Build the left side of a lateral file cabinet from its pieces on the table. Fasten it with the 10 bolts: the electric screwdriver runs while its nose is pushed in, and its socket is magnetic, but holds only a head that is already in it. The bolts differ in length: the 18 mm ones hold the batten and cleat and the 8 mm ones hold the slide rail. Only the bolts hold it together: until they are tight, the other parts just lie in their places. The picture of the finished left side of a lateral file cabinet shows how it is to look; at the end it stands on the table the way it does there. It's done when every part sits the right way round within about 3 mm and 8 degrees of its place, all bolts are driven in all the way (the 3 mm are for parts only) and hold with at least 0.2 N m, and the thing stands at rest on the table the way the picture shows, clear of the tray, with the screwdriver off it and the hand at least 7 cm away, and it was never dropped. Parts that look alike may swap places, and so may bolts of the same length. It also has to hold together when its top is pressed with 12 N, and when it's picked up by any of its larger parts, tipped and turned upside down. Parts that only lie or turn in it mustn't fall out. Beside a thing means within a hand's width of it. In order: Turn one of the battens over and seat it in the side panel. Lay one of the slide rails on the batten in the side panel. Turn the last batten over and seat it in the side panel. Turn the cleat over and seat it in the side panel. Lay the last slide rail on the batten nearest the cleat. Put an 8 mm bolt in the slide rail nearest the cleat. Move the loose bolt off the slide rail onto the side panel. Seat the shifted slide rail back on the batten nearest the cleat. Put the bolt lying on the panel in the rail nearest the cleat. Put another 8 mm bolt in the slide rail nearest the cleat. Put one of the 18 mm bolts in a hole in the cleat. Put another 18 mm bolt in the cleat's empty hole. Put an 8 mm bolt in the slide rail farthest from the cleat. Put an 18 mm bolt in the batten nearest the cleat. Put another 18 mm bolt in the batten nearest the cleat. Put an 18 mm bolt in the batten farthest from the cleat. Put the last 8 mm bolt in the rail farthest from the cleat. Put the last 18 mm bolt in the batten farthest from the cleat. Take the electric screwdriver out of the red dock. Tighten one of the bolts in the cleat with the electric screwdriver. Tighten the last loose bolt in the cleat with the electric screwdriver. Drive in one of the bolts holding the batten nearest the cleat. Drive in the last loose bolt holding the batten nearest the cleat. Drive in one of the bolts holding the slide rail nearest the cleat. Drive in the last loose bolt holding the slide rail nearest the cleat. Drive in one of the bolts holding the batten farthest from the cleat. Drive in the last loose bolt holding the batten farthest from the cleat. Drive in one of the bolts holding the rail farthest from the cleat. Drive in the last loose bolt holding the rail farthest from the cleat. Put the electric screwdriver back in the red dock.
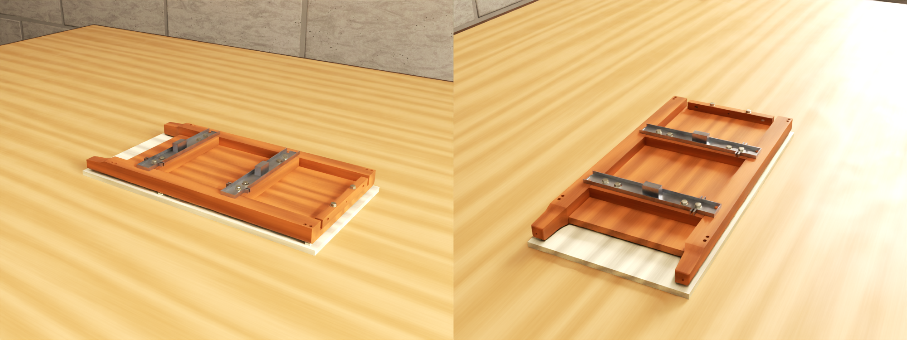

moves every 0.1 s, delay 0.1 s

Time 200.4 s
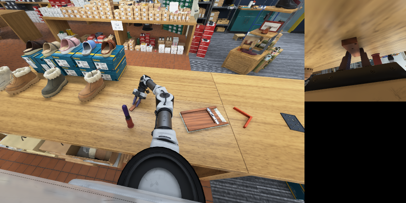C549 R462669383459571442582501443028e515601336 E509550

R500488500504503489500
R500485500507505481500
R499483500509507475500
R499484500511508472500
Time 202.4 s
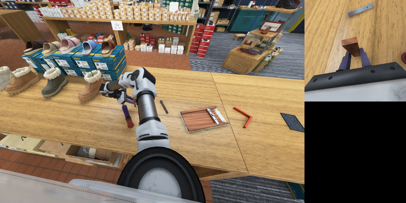C549 R462657384570570513519500402028e488568339 E509550

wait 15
R500500500500500500518
hold
hold
hold
hold
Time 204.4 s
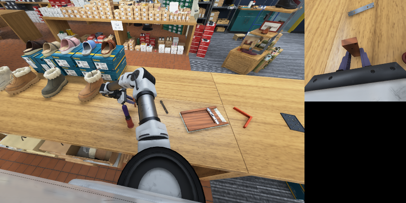C549 R462657384570570514519500402033e488569339 E509550

hold
R500500500500500501500
R501501500499500504500
R501501500498500510500
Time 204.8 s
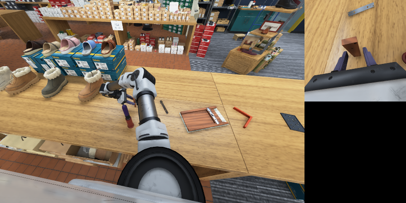C549 R462657384570570514519500402046e488569339 E509550

R501501501497500516500
R501501501496500521500
R501501500495500524500e546488499
R501501500495500526500
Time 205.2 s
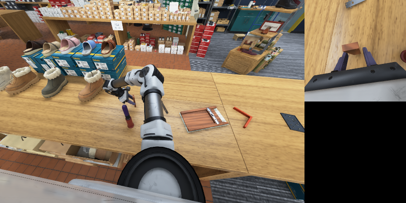C549 R462658384555583511519500402046e499565340 E509550

R501501500495500527500
R502502500495500527500
R502501500495500527500
R501500500495500527500
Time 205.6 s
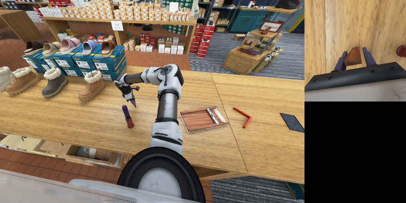C549 R462659384521598504519500402046e520565338 E509550

R500500500495500527500
R500500501495500527500
R501500501495500527500
R501500501495500527500
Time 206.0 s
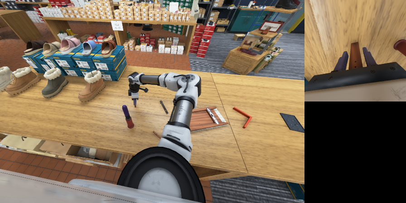C549 R462659384483598497519501402046e540573332 E509550

R501500500495500527500
R501499500496500526500
R501499501496500524500
R501499501497500520500
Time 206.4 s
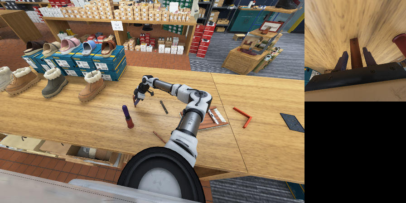C549 R463658384452587491519501402046e552589324 E509550

R500500500498500514500
R500500500499500508500
hold
R500500500
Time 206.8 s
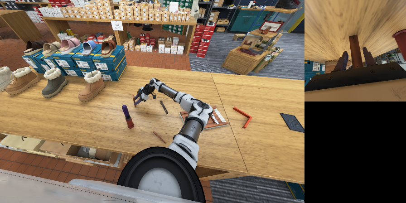C549 R463658385431572488519502402046e555600319 E509550

hold
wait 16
R501499499
hold
R500499499
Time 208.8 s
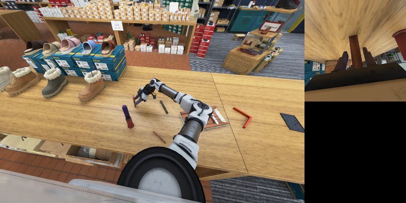C549 R463658385431571488519502402046e555600319 E509550

R499499500500500500460
R500500500500500500460
R500500500500500500460
hold
hold
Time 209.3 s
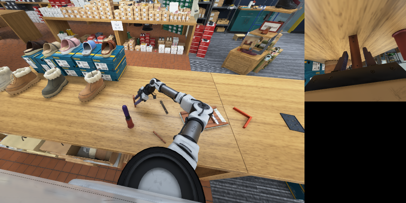C549 R463658384431571488519502402046e555600319 E509550

hold
hold
R500500500500500500461
hold
hold
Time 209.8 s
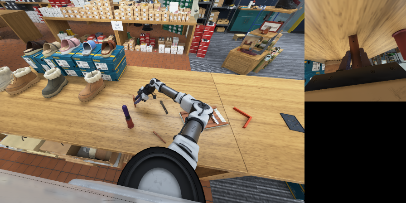C549 R463658384431571488519502402028e555600319 E509550

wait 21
R500499500
R501496500
R502492500499500500500
R508485498497501498500
R515478495494503496500
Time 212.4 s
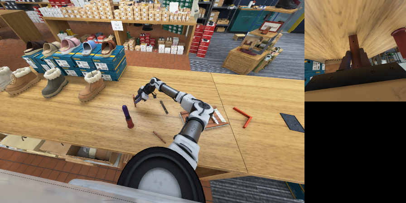C549 R464655384431571488519501402028e556599319 E509550

R527475493490505493500
R536476490486507490500
R544483488483509487500
R548490486481510485500
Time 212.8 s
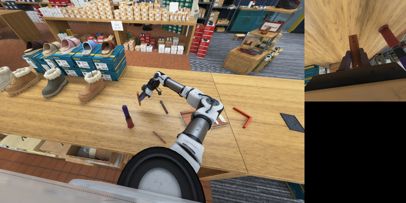C549 R476646381438576482509484402028e560590317 E509550

R552496485481511484500
R554499484481512483500
R555500484482512482500
R555501484483512482500e506476494
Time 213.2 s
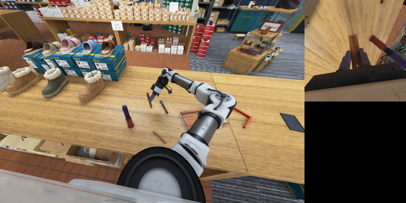C549 R497644375452583470487459410028e565579314 E509550

R555504483484512481500
R555505482484512481500
R555508483485512480500
R554509485486512480500
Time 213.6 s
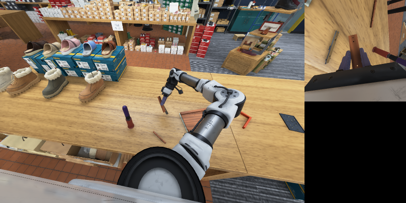C550 R521648367468585458460447425028e570573310 E509550

R553510485487512479500
R552510485488512479500
R552510485488512478500
R551511486489512478500
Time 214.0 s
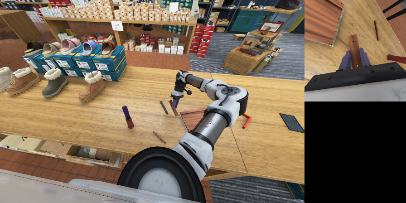C550 R543651361484583447433451444028e570569310 E509550

R551511486490511478500
R551511486491510477500
R550512485491510477500
R549512485492510477500
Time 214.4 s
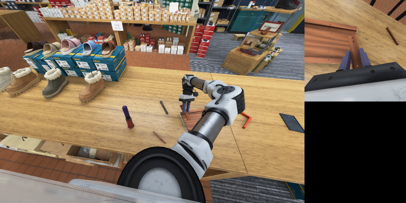C550 R564656355500577436412470463028e569570311 E509550

R546513486493509478500
R541513488495508480500
R529513491496505485500
R518512495498503491500
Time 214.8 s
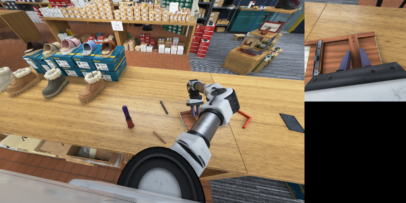C550 R582661349513569429403494477028e567574313 E509550

R508510498499501496500
R503506500
R500503500
hold
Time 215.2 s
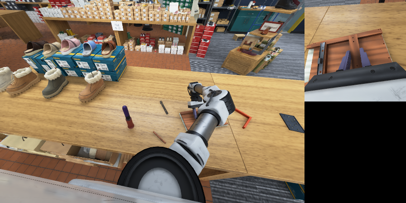C550 R585664348515567427402499479028e566578314 E509550

hold
R500500500
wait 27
R501501500
R502502501501501499500
R502503501
R501503500
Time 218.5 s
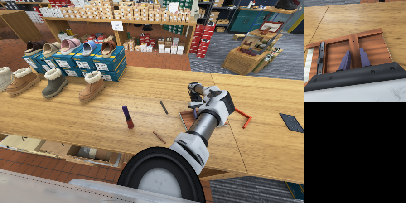C550 R586665348515567428402500479028e566578314 E509550

R500503500
R500501501
R500500502
R500500502501500500500
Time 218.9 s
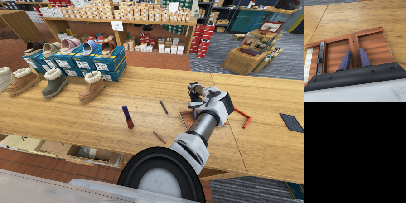C550 R586666349515568428402500479028e566579315 E509550

R500501501
R500502501502500500500
R500503501
R500503501502500501500
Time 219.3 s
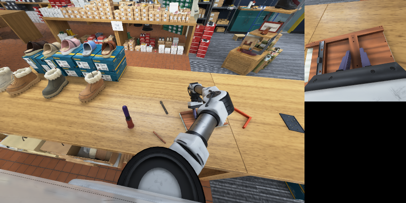C550 R586666349515568428402500479028e566579314 E509550

R500503501502500501500
R500503500
R499504500
R499504500
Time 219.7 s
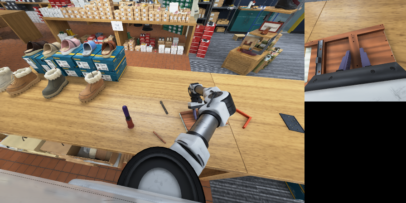C550 R586667349515570430402500479028e567579314 E509550

hold
R500501501
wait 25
R500501500500500500514
R500501500500500500512
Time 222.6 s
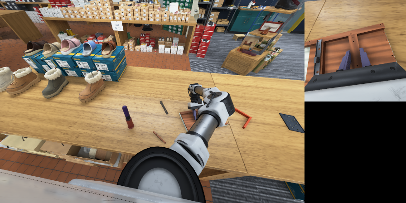C550 R586668349515570430402500480028e566580314 E509550

hold
hold
hold
hold
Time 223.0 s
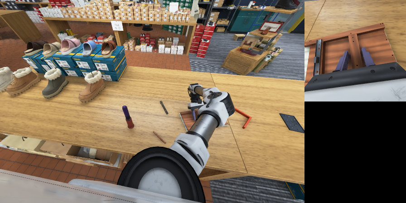C550 R586668349515570430402500480040e566580314 E509550

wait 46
R500498500
R500495500
R498489499502499501500
R493483497504498503500
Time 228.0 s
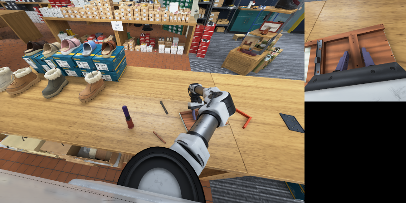C550 R586667349515570430402500479040e567579313 E509550

R484479494509495506500
R473480489514491510500
R462483484519487513485
R455489480522484515500
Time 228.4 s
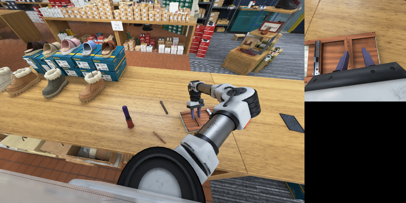C550 R578660346513581443405494469040e574566305 E509550

R452496479523482514500e528480442
R452503480524482513500
R454508482524482511500e521499449
R458511483522483509500
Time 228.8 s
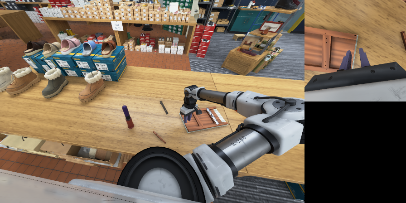C550 R559658338507597476418492444025e584555283 E509550

R465512487518486507500
R476511491512490505500
R487506495507494502500
R495503498503498501500
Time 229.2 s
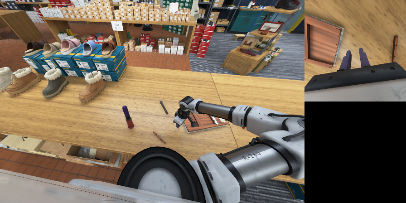C550 R547663333502600498429500430025e589556270 E509550

hold
R500500500
hold
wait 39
R496500498498500498500
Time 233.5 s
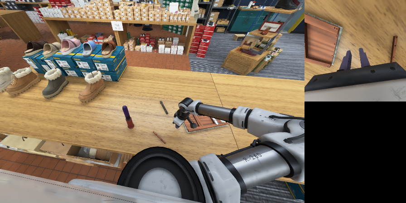C550 R546663332501600500430501428025e589557269 E509550

R490500495495500495500
R479501490490500491500
R470501484485500486500
R462501480481500481500
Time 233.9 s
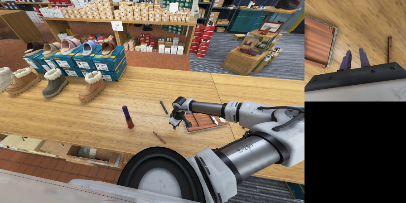C550 R541663330508599493430501428025e587556277 E509550

R458500479479500479503
R456502479478500479500
R457505480479500479500
R465508482482499482500
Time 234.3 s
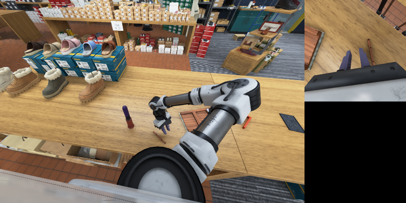C550 R523664321537585463430500428025e570559307 E509550

R474510486486499487496
R485510491492500492500
R493508496
R498505498499500499500
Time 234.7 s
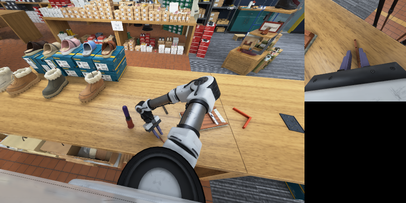C550 R514668316551571451431500428024e553570324 E509550

hold
hold
hold
hold
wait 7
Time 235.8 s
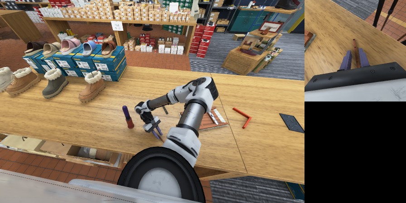C550 R513669316551570450431499428024e552571325 E509550

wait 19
R500501500
R500503501
R499505501
R499507500
R499508499
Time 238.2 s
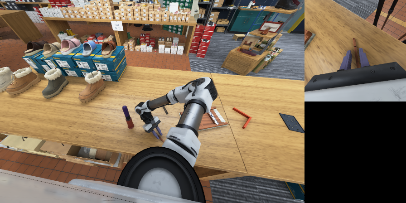C550 R513670316551570450431499428024e551572326 E509550

R500506500
R500504500
hold
hold
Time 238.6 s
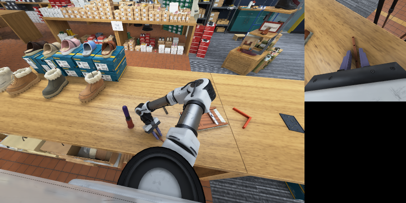C550 R513672316551570450431499428024e551574326 E509550

R500500500500500500477
hold
hold
hold
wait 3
